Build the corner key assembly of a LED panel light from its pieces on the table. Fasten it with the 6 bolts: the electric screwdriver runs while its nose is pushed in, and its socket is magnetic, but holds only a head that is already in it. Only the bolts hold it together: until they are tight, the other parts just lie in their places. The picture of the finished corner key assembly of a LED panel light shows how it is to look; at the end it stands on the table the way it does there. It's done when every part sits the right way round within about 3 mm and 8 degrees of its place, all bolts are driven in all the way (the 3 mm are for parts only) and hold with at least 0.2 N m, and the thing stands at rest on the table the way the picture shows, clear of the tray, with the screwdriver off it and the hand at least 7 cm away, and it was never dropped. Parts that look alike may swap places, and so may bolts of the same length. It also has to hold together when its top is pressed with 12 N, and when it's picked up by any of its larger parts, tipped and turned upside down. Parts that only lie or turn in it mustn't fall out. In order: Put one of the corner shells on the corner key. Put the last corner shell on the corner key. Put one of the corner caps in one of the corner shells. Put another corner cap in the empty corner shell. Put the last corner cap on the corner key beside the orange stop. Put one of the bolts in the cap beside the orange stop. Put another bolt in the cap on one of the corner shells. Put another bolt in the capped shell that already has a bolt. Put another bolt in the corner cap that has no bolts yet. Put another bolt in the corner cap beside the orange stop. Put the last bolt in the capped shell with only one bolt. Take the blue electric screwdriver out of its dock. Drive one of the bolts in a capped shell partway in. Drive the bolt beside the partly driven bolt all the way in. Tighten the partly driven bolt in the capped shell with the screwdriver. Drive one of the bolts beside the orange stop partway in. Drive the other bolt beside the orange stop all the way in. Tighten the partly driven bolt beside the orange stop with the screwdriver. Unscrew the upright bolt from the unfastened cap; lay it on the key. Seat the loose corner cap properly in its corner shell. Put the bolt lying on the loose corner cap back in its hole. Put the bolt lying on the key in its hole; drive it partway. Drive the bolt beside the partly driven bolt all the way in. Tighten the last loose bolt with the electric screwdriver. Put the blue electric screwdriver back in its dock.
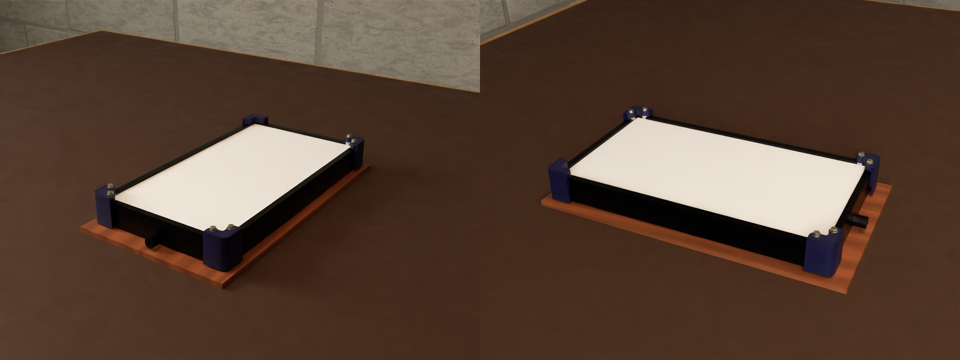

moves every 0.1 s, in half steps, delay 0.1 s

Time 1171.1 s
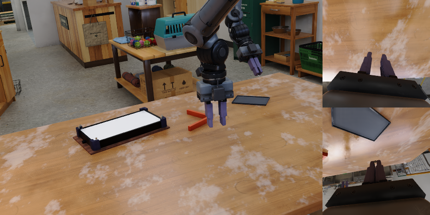C520 R593610635525568432595496531006e591498723 L532606505501600501599498515028e548495447

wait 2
B504497507
B512492519
B520486533
B528481546
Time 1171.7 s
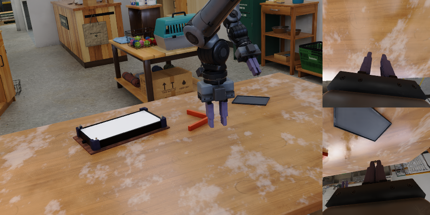C520 R588611636528568433594496534006e578498726 L532606504501600501598498519028e551495447

B535476557
B540473565
B543472570
B545472572
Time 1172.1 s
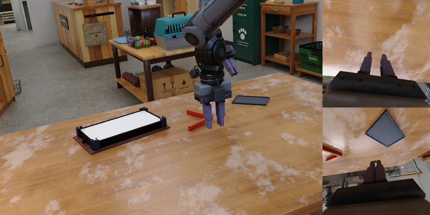C520 R560610643539569439586496551006e532498729 L529606503501600502593499536028e560495450

B544473570
B540475564
B535477557
B528481547
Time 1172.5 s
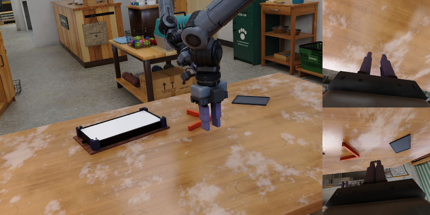C520 R528610644551569448574496568006e485498722 L527606501500600502584499555028e567495455

B521486534
B512492520
hold
hold
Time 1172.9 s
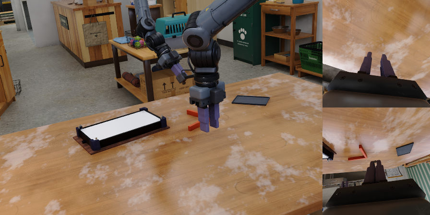C520 R514610642556569453567496574006e469498718 L526606499500600502578499562028e570495457

hold
hold
hold
hold
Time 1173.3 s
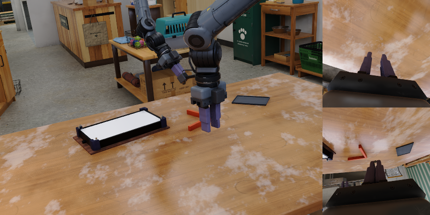C520 R515610642556568453567496574006e470498718 L527606499500600502578498562028e570495457

R500500500
hold
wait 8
R497500497499498501497
R491502489496496504500
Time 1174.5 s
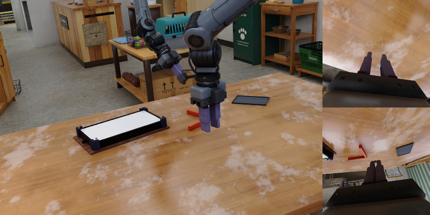C520 R515610642556568453567496574006e470498718 L527606499500600502578498562028e570495457

R481504479490492510504
R470504468488486516500
R461504460483484520500
R457506456482482522500
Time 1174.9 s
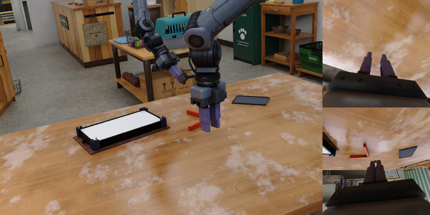C520 R510611637553570452561508579006e470501717 L527606499500600502578498562028e570495457

R454506456482480524500
R452504457482478524500
R451502456481478523500
R454502453481478523500
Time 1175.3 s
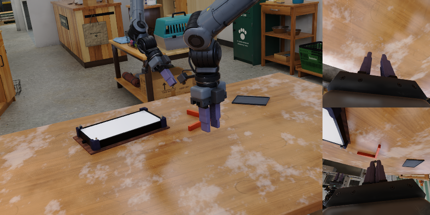C520 R501612628549572450547527584006e470505716 L527606499500600502578498562028e570495457

R455502451484478523500
R457506453484478523500
R457508456484478523500
R458506460484476523500
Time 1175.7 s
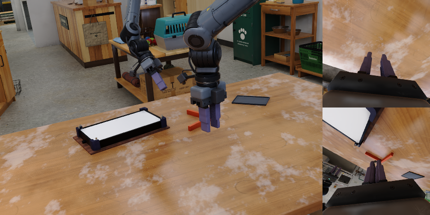C520 R491613617544573448522547585006e469514712 L527606499500600502578499562028e570495457

R460504461485476524500
R460502458485478524500
R459502456485476524500
R457502456485476524500
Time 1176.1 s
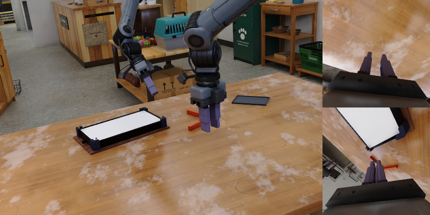C520 R482613608540575447497559581006e467520707 L527606499500600502578498562028e570495457

R455502457486476523500
R457504458486476523500
R457504458486476523500
R460502458486476523500
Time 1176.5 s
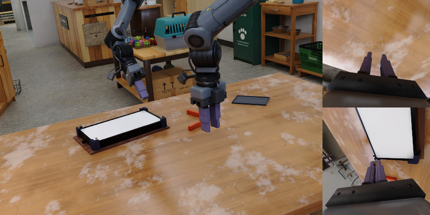C520 R473614598537576446471565571006e464526700 L527606499500600502578499562028e570495457

R457502458488476524500
R458504460488474524500
R460504461488474524500
R460504461488476524500
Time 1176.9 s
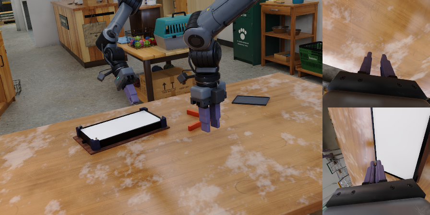C520 R464615589534577446447563556006e460530692 L527606499500600502578499562028e570495457

R460504461488476524500
R461504460489474523500
R461504457491474524500
R461504457491476524500
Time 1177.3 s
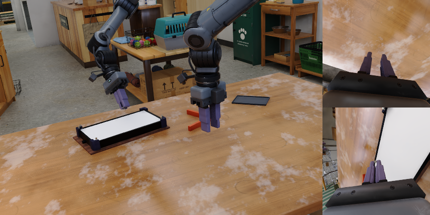C520 R455616581531578445427556538006e456533683 L527606499500600502578499562028e570495457

R461504460491476524500
R462502464492476526500
R462502464492476526500
R462504464492474526500
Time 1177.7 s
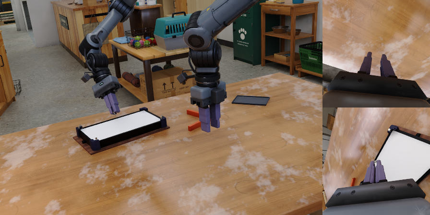C520 R447617573526579445412542519006e451534675 L527606499500600502578499562028e570495457

R461502463492474526500
R461502463492476526500
R462504464493476524500
R465504464495474526500
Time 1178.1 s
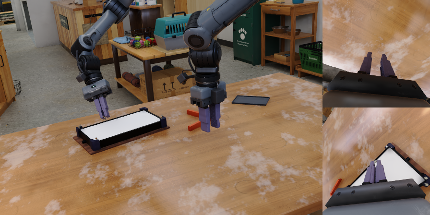C520 R438618565521581445403525499006e447533666 L527606499500600502578499562028e570495457

R465506464495474526500
R465510464495476526500
R468516470495480523500
R475530476498484517500
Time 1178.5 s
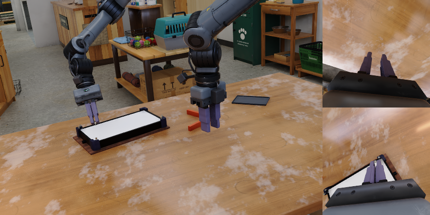C520 R430620557517582445402506479006e444532656 L527606499500600502578499562028e570495457

R486538483497490511500
R494532492
R500524500
R501516501
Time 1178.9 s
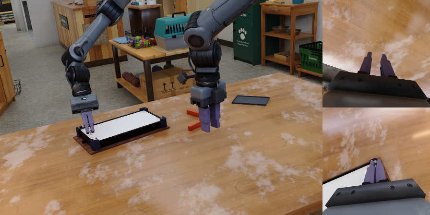C520 R427628554514582445404499473006e444534650 L527606499500600502578498562028e570495457

R501510501
hold
R500502500
R500502500
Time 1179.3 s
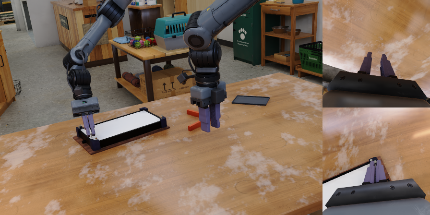C520 R427630554514582445404499473006e445534650 L527606499500600502578498562028e570495457

hold
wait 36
R499502501
R499504501
R500504500
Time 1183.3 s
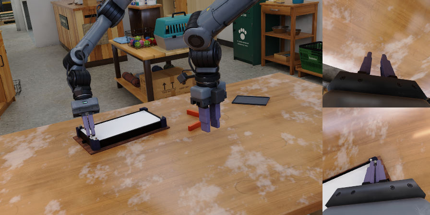C520 R427630554514582445404499473006e445535650 L527606499500600502578498562028e570495457

R500506500
R501506501
R501504501
R500504500
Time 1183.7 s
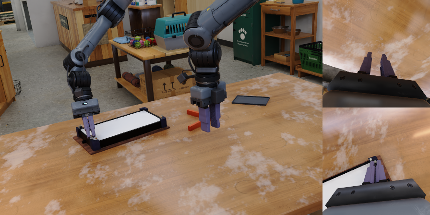C520 R427631555514582445404499473006e445535649 L527606499500600502578498562028e570495457

hold
R500502500
R500504500
hold
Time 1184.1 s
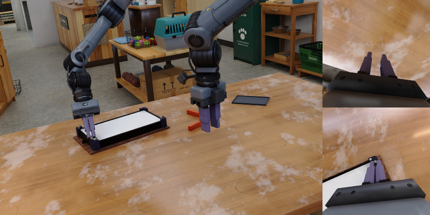C520 R427632555514582445404499473006e445535649 L527606499500600502578498562028e570495457

hold
hold
hold
hold
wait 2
